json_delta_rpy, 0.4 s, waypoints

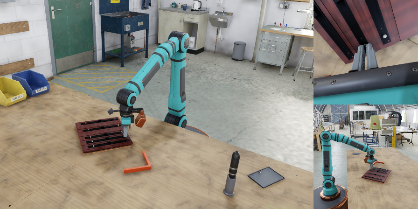R 622 -25 37, 1 -2 -100, -76 -65 1, 6. Base. Camera 1671 807 858, -77 -47 -43, -54 84 5

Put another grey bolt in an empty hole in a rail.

{"arm": {"position": {"x": 5.8, "y": 1.4, "z": -1.2}, "rotation": {"roll": 0.5, "pitch": 0.4, "yaw": -51.7}, "grip": 0.03}, "base": {"forward": -0.1, "left": 0.0, "turn_left": 0.0}}
